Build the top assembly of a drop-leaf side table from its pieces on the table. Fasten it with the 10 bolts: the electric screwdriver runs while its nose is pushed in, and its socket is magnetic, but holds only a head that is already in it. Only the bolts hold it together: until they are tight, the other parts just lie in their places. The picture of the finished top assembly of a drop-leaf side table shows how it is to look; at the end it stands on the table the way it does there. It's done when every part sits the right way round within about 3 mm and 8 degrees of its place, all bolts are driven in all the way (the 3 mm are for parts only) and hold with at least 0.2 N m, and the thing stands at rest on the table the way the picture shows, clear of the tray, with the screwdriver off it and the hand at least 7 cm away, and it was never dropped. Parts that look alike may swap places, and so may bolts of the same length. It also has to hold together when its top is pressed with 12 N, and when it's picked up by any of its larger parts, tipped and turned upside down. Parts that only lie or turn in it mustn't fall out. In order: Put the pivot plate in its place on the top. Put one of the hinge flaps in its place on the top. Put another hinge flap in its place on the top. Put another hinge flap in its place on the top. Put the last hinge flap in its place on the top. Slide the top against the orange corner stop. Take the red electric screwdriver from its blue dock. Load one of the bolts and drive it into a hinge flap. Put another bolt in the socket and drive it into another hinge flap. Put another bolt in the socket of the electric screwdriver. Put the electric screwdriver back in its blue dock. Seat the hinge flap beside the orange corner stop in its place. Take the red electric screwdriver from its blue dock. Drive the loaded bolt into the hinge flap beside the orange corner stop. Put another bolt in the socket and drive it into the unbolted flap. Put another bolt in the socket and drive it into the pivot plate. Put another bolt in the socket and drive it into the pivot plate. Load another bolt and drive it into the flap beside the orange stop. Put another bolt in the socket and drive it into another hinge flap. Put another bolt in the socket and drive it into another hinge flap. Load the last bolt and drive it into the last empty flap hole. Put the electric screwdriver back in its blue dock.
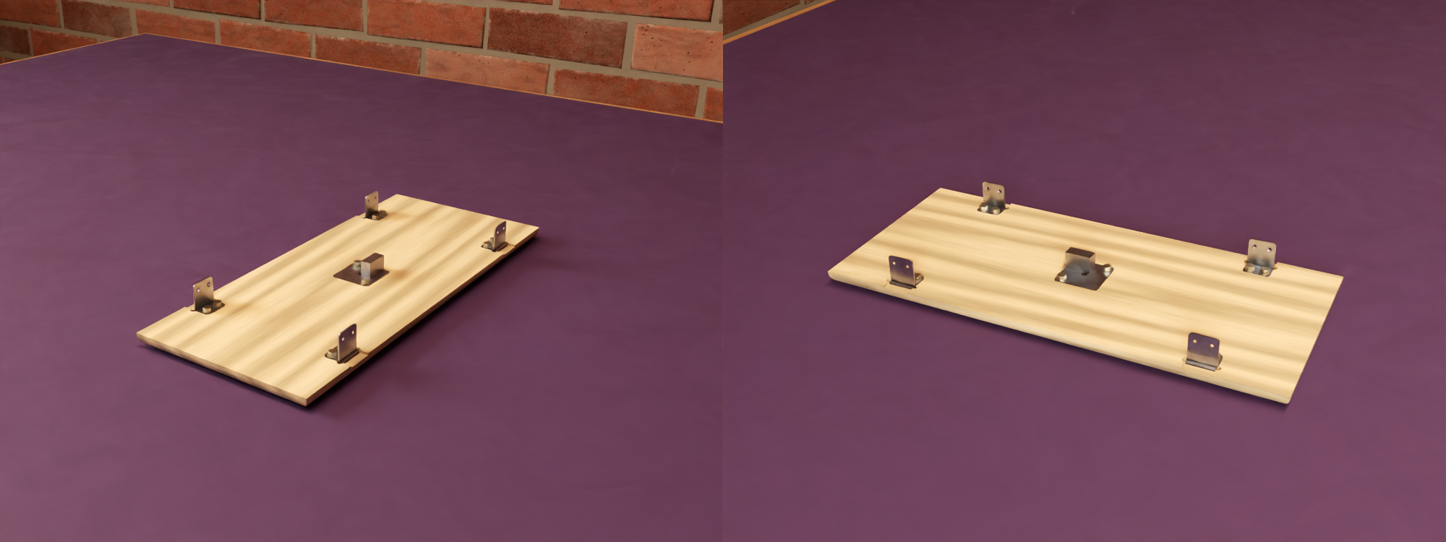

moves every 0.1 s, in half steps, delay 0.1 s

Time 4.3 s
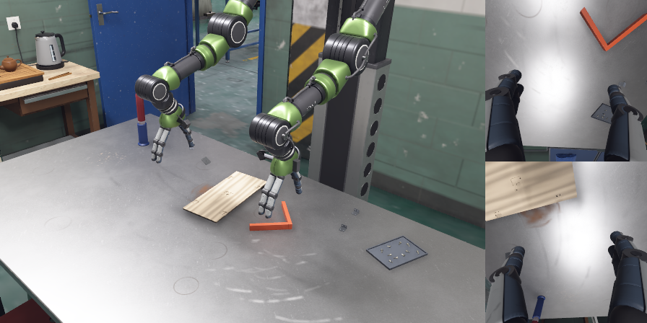C527 R448667584500600500434500425126t500425646i512574647m488574647e490580631 L530667510500600501566499575126t500575645i512426647m488426647e572580557

R503498503 L503498503
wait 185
R502490504e495488496 L502490504e495488496
R502482504e495480496 L502482504e495480496
R503476503e495472496 L502476504e495472496
R503482503 L503482503
hold
hold
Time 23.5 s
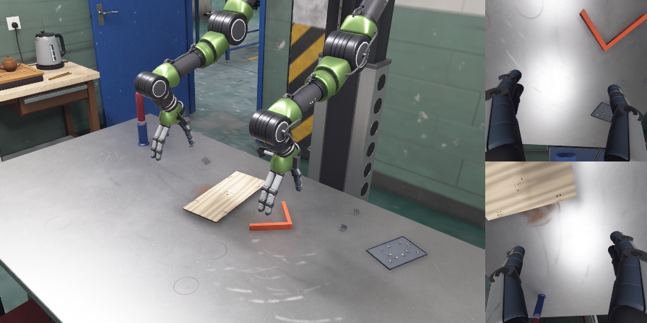C527 R448664584500600500434500425126t500425646i512574647m488574647e490578631 L530664510500600501566499575126t500575645i512426647m488426647e573578558

hold
hold
hold
hold
hold
hold
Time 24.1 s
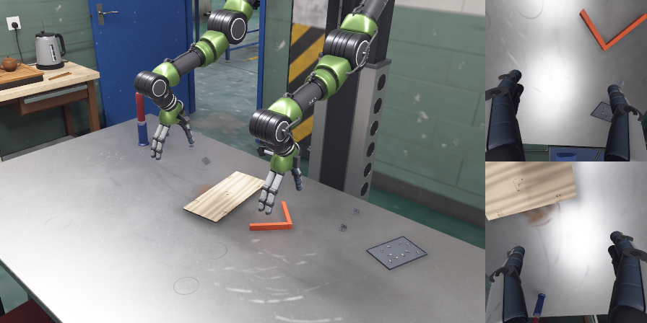C527 R448664584500600500434500425126t500425646i512574647m488574647e490577631 L530664510500600501566499575126t500575645i512426647m488426647e572577557

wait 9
R500506513500510500500
R494522529500528500500
R487540549500548500500
R484554568500566500500
R488564585500578500500
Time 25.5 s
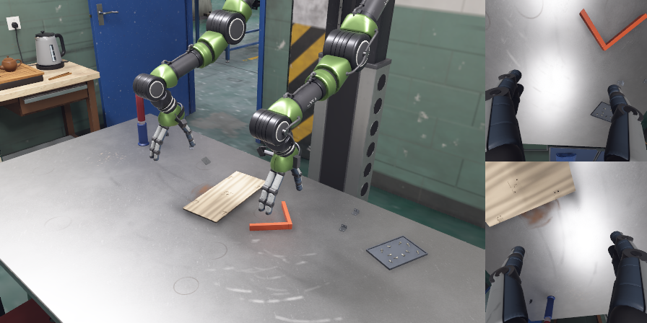C527 R446668588500600500423500437126t500425646i512574647m488574647e489578633 L530664510500600501566499575126t500575645i512426647m488426647e572577557

R498568598500584500500
R510568608500582500500
R523566612499580502500
R532564614499574502500
R539562615499570502500
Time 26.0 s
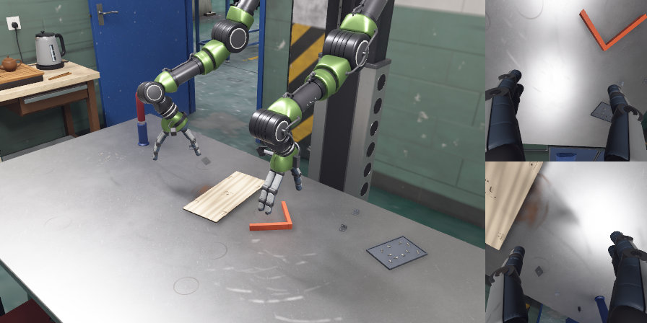C527 R447682607500600500401500487126t500425646i512574647m488574647e492588649 L530664510500600501566499575126t500575645i512426647m488426647e573577558

R542558614500566500500
R549554612500562500500
R553550611500558500500
R557546609500554500500
R556540600502548501500
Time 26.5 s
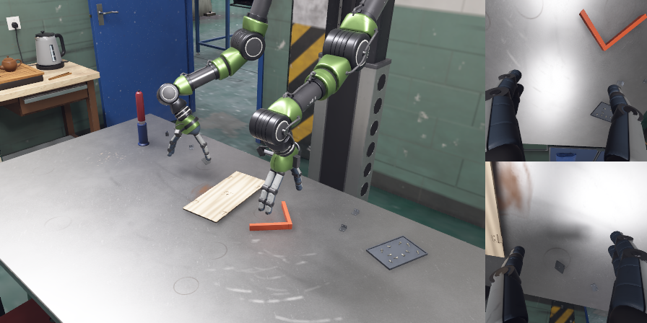C527 R456693630501600500405501531126t500425646i512574647m488574647e507600667 L530664510500600501566499575126t500575645i512426647m488426647e572577557

R552534587502540501500
R541524563502528501500
R526512538500516500500
R513504516
hold
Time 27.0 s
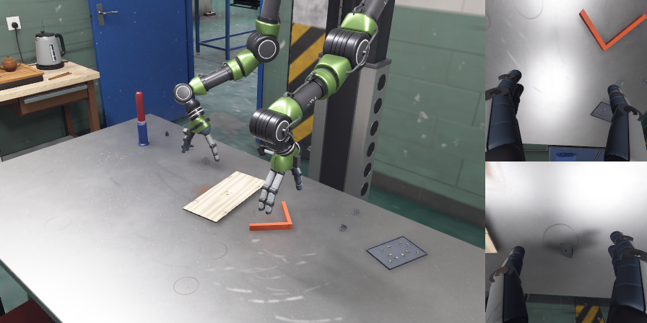C527 R464699643501600500414500552126t500425646i512574647m488574647e521604676 L530664510500600501566499575126t500575645i512426647m488426647e572577557

hold
hold
hold
hold
hold
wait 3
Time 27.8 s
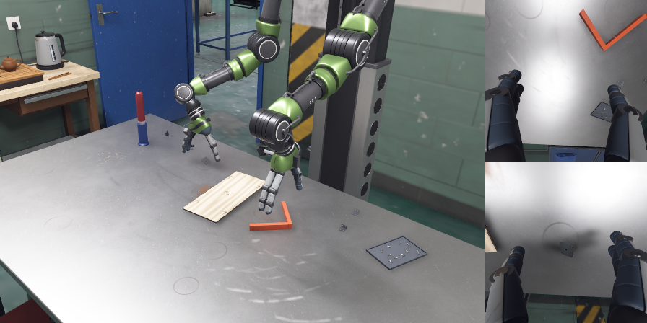C527 R464699644501600500415500552126t500425646i512574647m488574647e522604677 L530664510500600501566499575126t500575645i512426647m488426647e572577557

hold
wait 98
R495498509
R484494528
R468490549
R454486569
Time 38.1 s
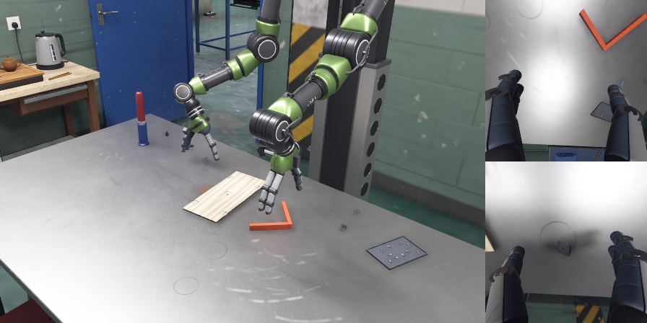C527 R463698646501600500415500552126t500425646i512574647m488574647e521604677 L530664510500600501566499575126t500575645i512426647m488426647e572577557

R452488575
R456494570
R467504554502500501500
R477512536
R489516519
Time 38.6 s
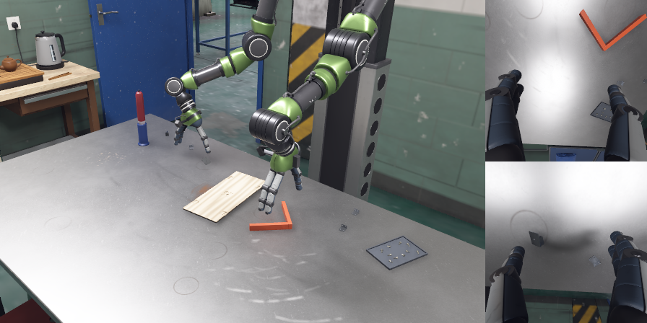C527 R454698658500600500415501552126t500425646i512574647m488574647e515603678 L530664510500600501566499575126t500575645i512426647m488426647e572577557

hold
hold
hold
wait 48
R502504501
R502514501
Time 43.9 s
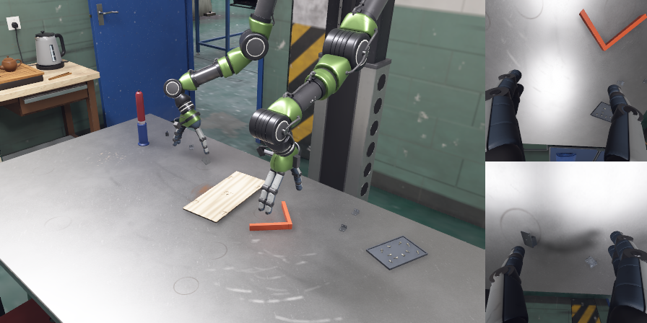C527 R453699660500600500415500552126t500425646i512574647m488574647e513602678 L530664510500600501566499575126t500575645i512426647m488426647e572577557

R499524502
R495526503
R492524506
R489520509
R488518511
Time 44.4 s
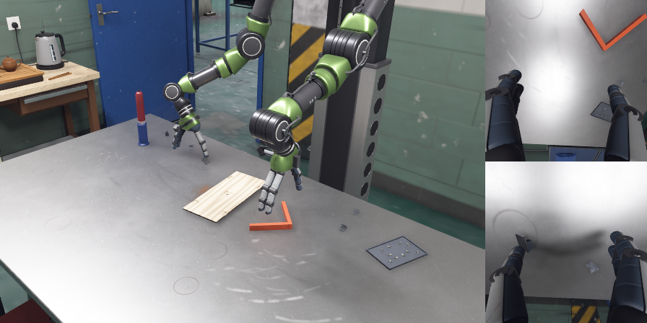C527 R452704660500600500415500552126t500425646i512574647m488574647e509601678 L530664510500600501566499575126t500575645i512426647m488426647e572577557

R485516511
R487516512
R484516513
R483516514
R481512516t500506503
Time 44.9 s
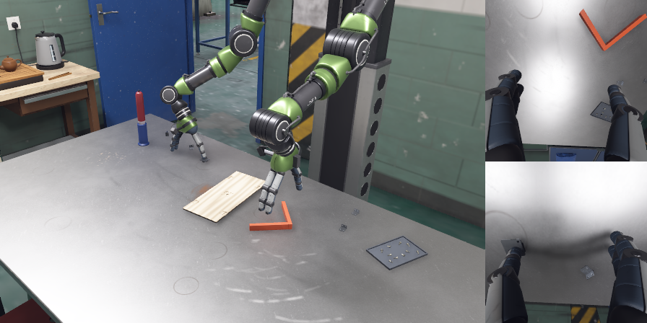C527 R449707662501600500415501552126t500420643i512574647m488574647e501599678 L530664510500600501566499575126t500575645i512426647m488426647e572577557

R482504518t500509504
R484496515t500512506
R490488512t500513506
R495478509t500511505
R499468504t500501500
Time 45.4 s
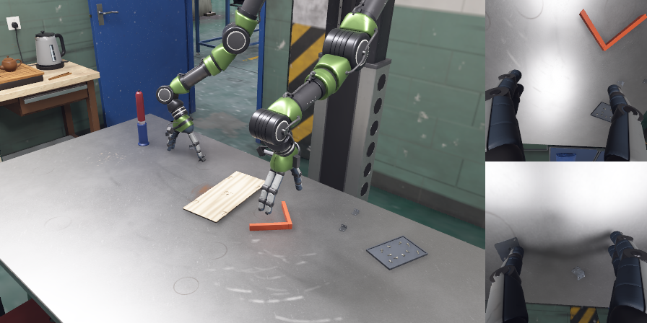C527 R445707665501600500415501552126t500426646i512574647m488574647e496597679 L529664510500600501566499575126t500575645i512426647m488426647e572577557

R500458503t500496498
R502460501
R500472500
hold
R500494500
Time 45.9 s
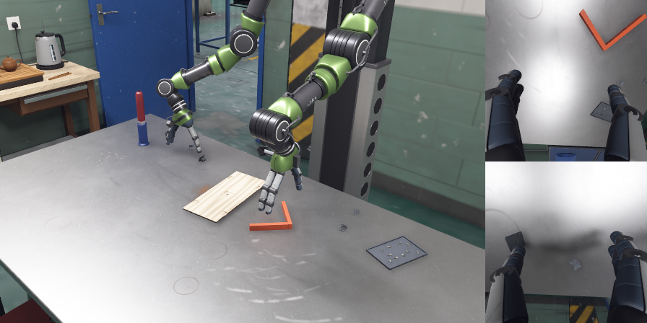C527 R445700666500600500415500552126t500426646i512574647m488574647e503599679 L530664510500600501566499575126t500575645i512426647m488426647e572577557

hold
hold
hold
hold
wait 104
R510496501500508500500
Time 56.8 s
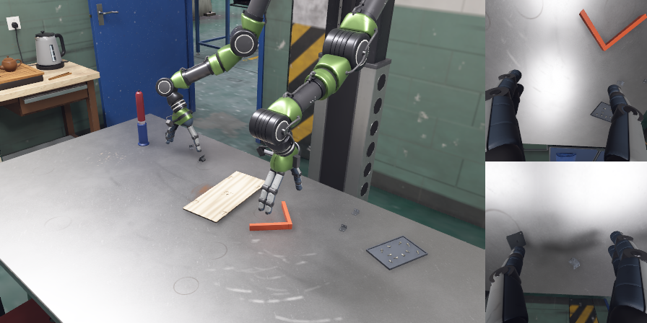C527 R445700666500600500415500552126t500426646i512574647m488574647e503599679 L530664510500600501566499575126t500575645i512426647m488426647e572577557

R521492503500522500500
R540486505500542500500
R556482508499560502500
R565482510499572502500
R570484510499576502500
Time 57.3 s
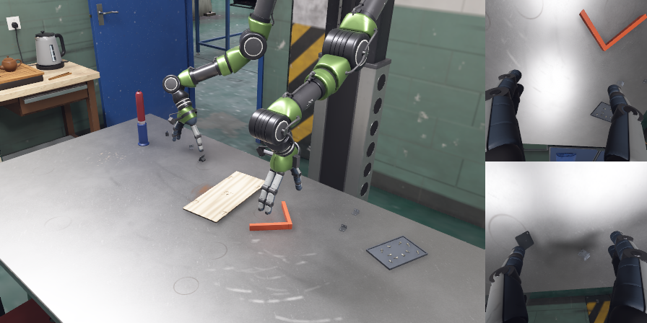C527 R450698666500600500429500570126t500426646i512574647m488574647e512602680 L529664510500600501566499575126t500575645i512426647m488426647e572577557

R566488509500572500500
R556496508498560499500
R539506507498544499500
R523516504499526502500
R513518503
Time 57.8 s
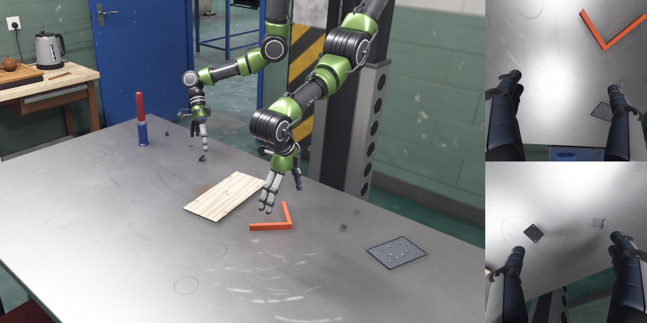C527 R461697668501600500465500594126t500426646i512574647m488574647e532605681 L530664510500600501566499575126t500575645i512426647m488426647e572577557

R507512501
R504506501500502500500
hold
hold
hold
hold
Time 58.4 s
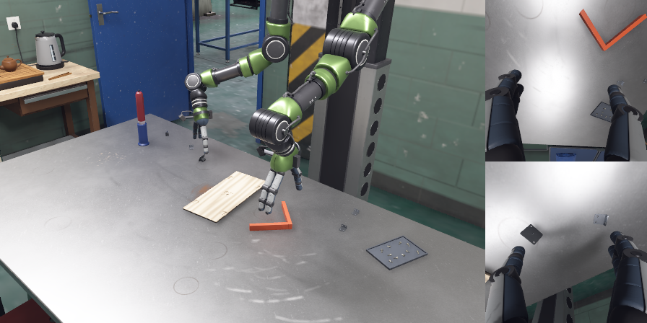C527 R462699668500600500468500595126t500426646i512574647m488574647e533605681 L530664510500600501566499575126t500575645i512426647m488426647e572577557

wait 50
R502500501
R503510500
R503520500
R499524502
R492520506
R485514511
R483508514
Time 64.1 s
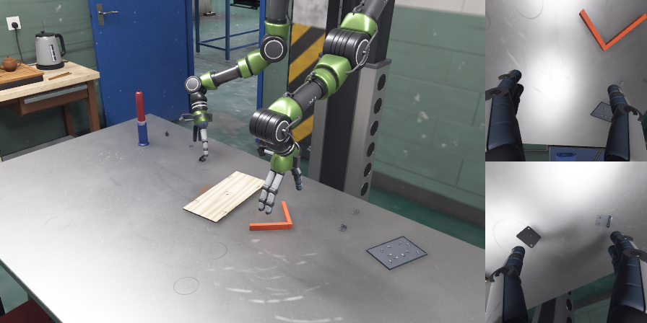C527 R462703668500600500468500595126t500426646i512574647m488574647e531605681 L530664510500600501566499575126t500575645i512426647m488426647e572577557

R480504514
R479500516
R479500516
R480500517
R477500517
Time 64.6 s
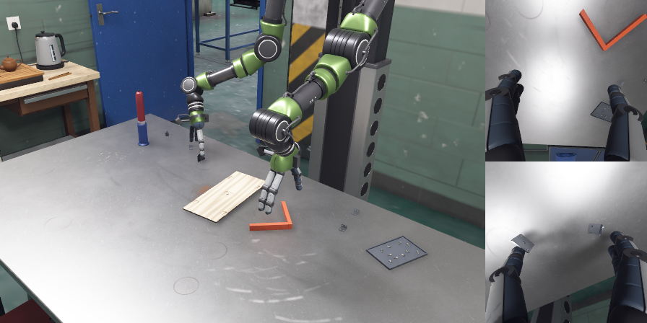C527 R458704670500600500468500595126t500426646i512574647m488574647e526604681 L530664510500600501566499575126t500575645i512426647m488426647e572577557

R480500517
R481494516
R483488514
R488480511
R492472509
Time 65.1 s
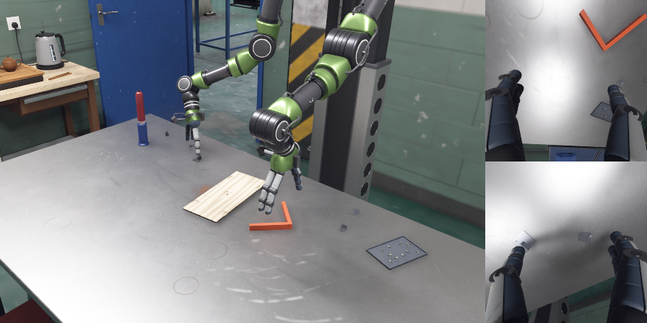C527 R454704674500600500468500595126t500426646i512574647m488574647e521604682 L530664510500600501566499575126t500575645i512426647m488426647e572577557

R496464505
R500462503
R502470501
R502480501
hold
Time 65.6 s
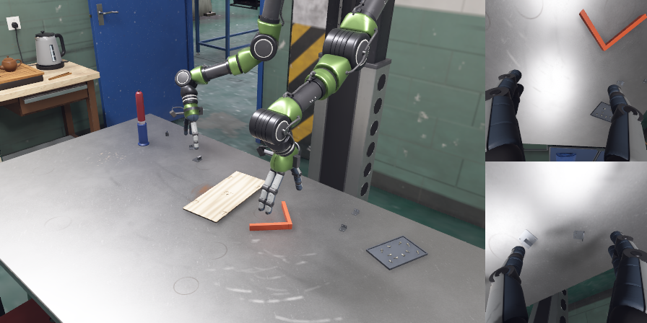C527 R452698675500600500468500595126t500426646i512574647m488574647e523604682 L530664510500600501566499575126t500575645i512426647m488426647e572577557

hold
hold
hold
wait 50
R503500497t500503500i500497500m500497500
R510504482500498500500t500511500i500489500m500489500
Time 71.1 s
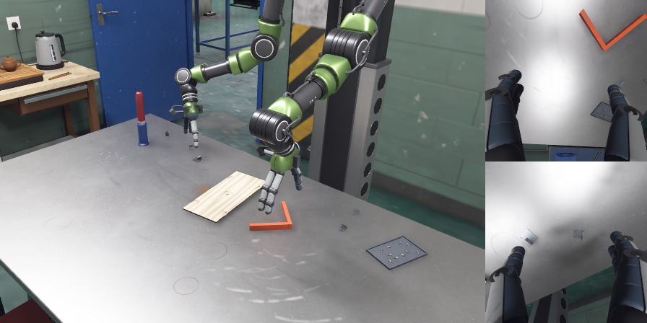C527 R452696675500600500468500595126t500426646i512574647m488574647e524604682 L530664510500600501566499575126t500575645i512426647m488426647e572577557

R522508461500496500500t500511500i500488500m500488500
R535512438500494500500t500511499i500489499m500489499
R545516423500494500500t500510499i500490499m500490499
R546520421499492502500t500511500i500489500m500489500
R541524427t500512500i500488500m500488500
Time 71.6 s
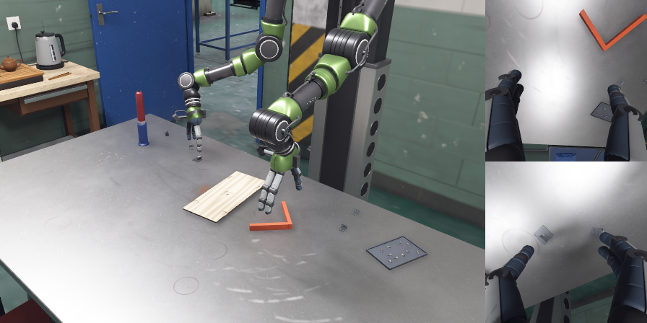C527 R457699665500600500465500594097t500442645i512556646m488556646e527604681 L530664510500600501566499575126t500575645i512426647m488426647e572577557

R530526447499494502500t500512500i500487500m500487500
R520524464t500512500i500488500m500488500
Rt500512500i500488500m500488500
Rt500512500i500488500m500488500
R504502498t500512500i500488500m500488500
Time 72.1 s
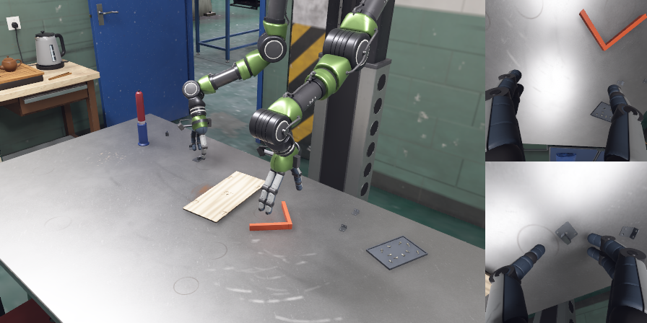C527 R462703656500600500462500593061t500460646i512539647m488539647e530605680 L530664510500600501566499575126t500575645i512426647m488426647e572577557

R503500500t500512500i500488500m500488500
Rt500512500i500488500m500488500
Rt500512500i500488500m500488500
Rt500507498i500495499m500495499
Rt500514495i500489497m500489497
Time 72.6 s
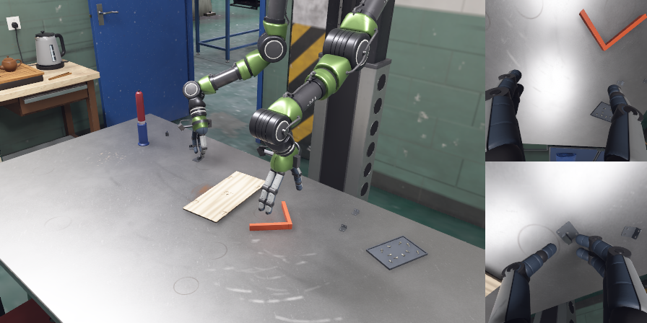C527 R462704656500600500462500593026t500478646i512521647m488521647e530605680 L530664510500600501566499575126t500575645i512426647m488426647e572577557

Rt500521491i500484494m500484494
Rt500517493
Rt500510496i500491497m500491497
Rt500485507i500510505m500510505
Rt500485507
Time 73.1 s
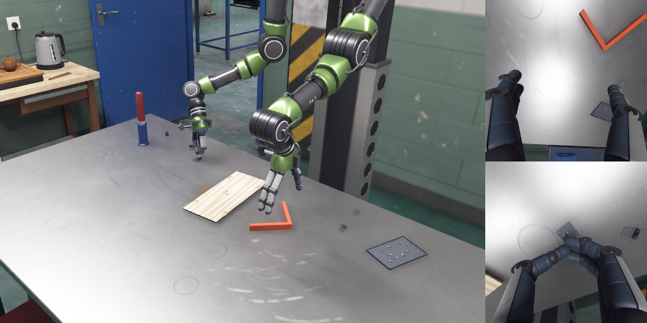C527 R462704656500600500462500593000t500497638i512507642m488507642e530605680 L530664510500600501566499575126t500575645i512426647m488426647e572577557

Rt500486506i500510504m500510504
hold
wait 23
R502500501
R499504502
R499508502500502500500
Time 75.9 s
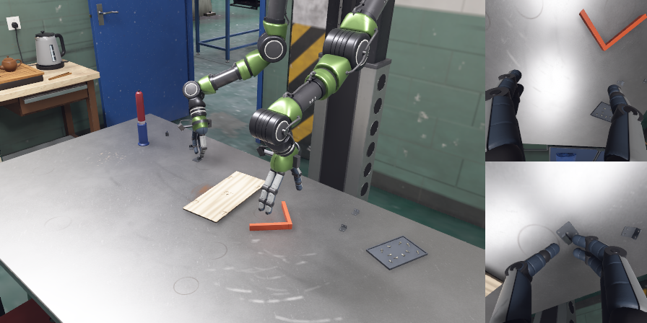C527 R462704656500600500462500593020t500481645i512518647m488518647e530605680 L530664510500600501566499575126t500575645i512426647m488426647e572577557

R497512500
R497514500
R499514502
R499514502
R502514501
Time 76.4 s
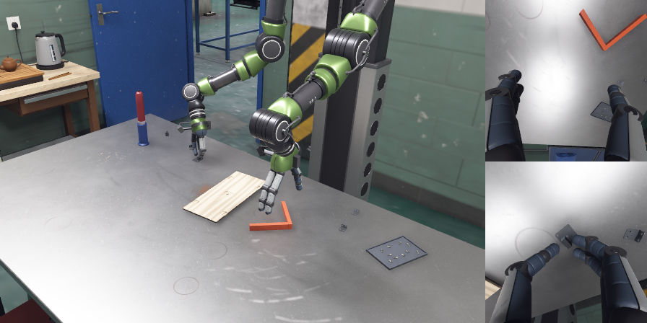C527 R461706656500600500463500593020t500481645i512518647m488518647e527604680 L530664510500600501566499575126t500575645i512426647m488426647e572577557

R502512501
R503510500
hold
R502498501
hold
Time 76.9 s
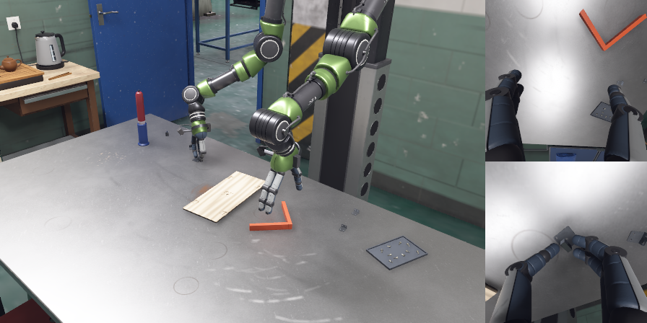C527 R461708656500600500463500593019t500481645i512517646m488518647e526604680 L530664510500600501566499575126t500575645i512426647m488426647e572577557

R502498501
hold
Ri500501501
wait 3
Ri500502500
hold
hold
Rt500504500i500496500m500496500
Rm500495500
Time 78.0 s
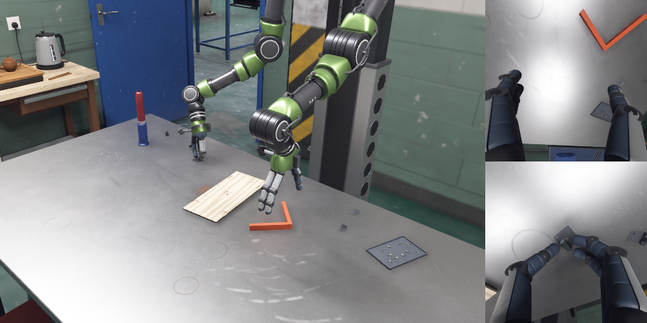C527 R461708656500600500463500593020t500481645i512518646m488518647e526604680 L530664510500600501566499575126t500575645i512426647m488426647e572577557

R503498500498502499500t500505500i500495500m500495500
Rt500505500i500501500m500495500
Rt500505500i500501500m500495500
Rt500505500i500502500m500495500
Rt500505500m500495500
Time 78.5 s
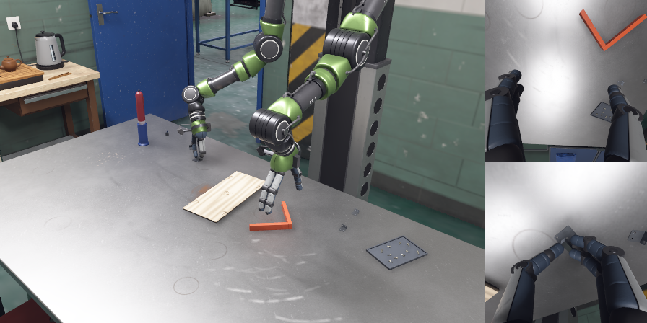C527 R462708656501600499464501593007t500488645i512516647m488510647e526604680 L530664510500600501566499575126t500575645i512426647m488426647e572577557

Rt500505500m500495500
R500500500t500501500i500499500m500499500
Rt500504498i500495499m500497498
Rt500507497i500492498m500494497
R502502501t500508496i500492498m500493497
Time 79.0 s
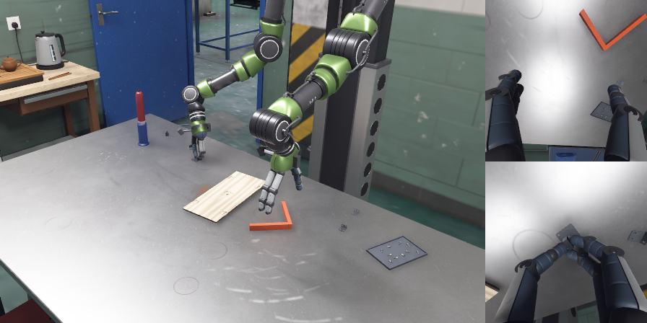C527 R461708655501600499464501593000t500494645i512514646m488505646e526604680 L530664510500600501566499575126t500575645i512426647m488426647e572577557

Rm500495498
hold
R503502500
hold
hold
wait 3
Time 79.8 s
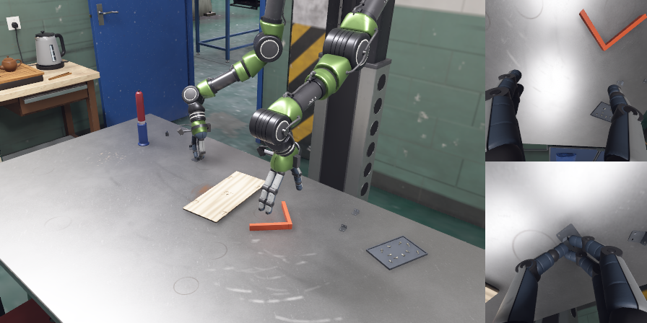C527 R461708655500600499464501593000t500495644i512512646m488503645e526604680 L530664510500600501566499575126t500575645i512426647m488426647e572577557

R502502501
hold
hold
hold
hold
hold
hold
hold
hold
hold
hold
hold
hold
hold
hold
hold
hold
Rt500505498
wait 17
R502494501
R503486503
R502478501
R502476501i500494498
R502482501
hold
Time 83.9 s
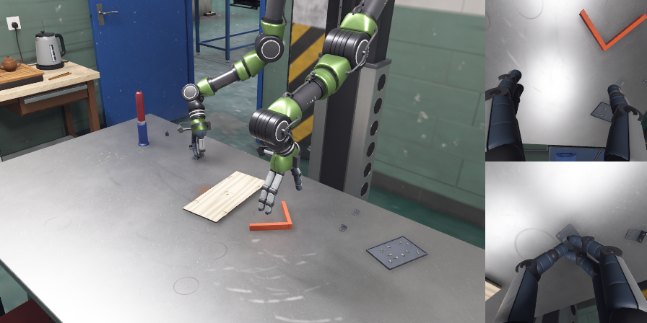C527 R461706656501600499464501593000t500495644i512512646m488503645e527604680 L530664510500600501566499575126t500575645i512426647m488426647e572577557

hold
R502496501
hold
hold
hold
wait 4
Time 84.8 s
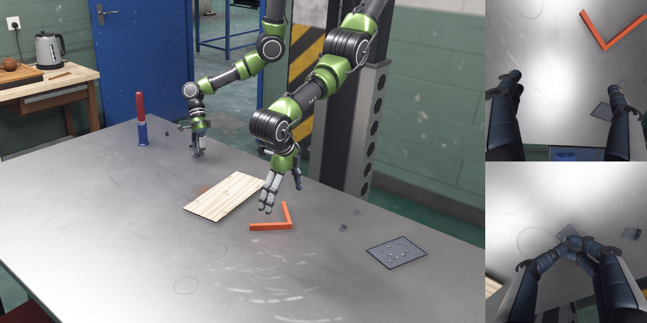C527 R461705656501600499464501593000t500495644i512512646m488503645e528604680 L530664510500600501566499575126t500575645i512426647m488426647e572577557

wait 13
Ri500493497
hold
hold
hold
hold
R505494494
R513486479500500503500
R524478457
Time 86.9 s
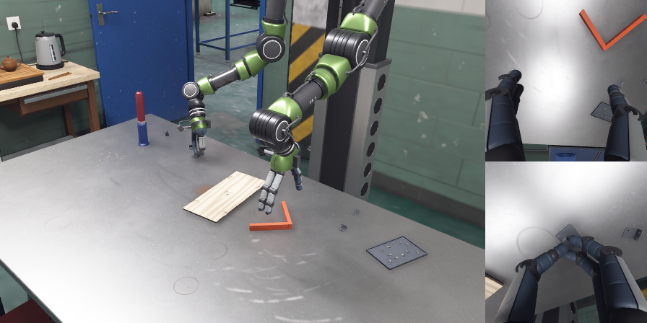C527 R461704655501600499464501593000t500495644i512512646m488503645e528604680 L530664510500600501566499575126t500575645i512426647m488426647e572577557

R534476432499500504500
R544478411499500504500
R553484395498500506500
R559490385498500506500
R563494380498500506500
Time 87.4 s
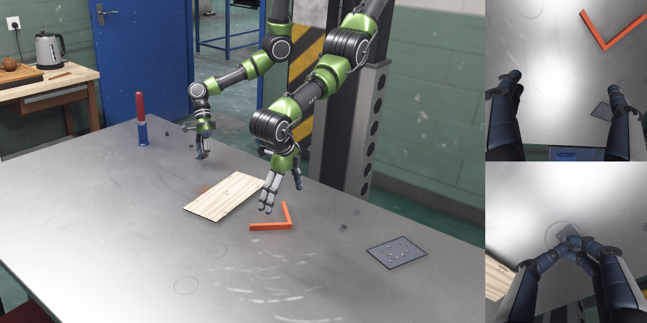C527 R468701642498600500464499593000t500495644i512512646m488503645e536605681 L530664510500600501566499575126t500575645i512426647m488426647e572577557

R564496379498500506500
R561498379496500507500
R560498377496498507500
R561496376496498507500
R562494374498500506500
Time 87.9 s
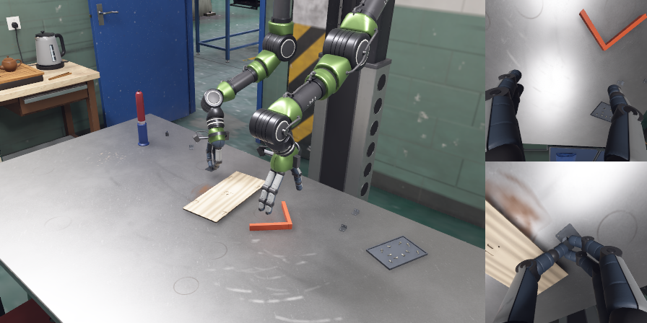C527 R479700618493600500464498593000t500495644i512512646m488503645e537605683 L530664510500600501566499575126t500575645i512426647m488426647e572577557

R564494376498500506500
R560496383498500506500
R553502395496500505500
R543508416496500505500
R531518439
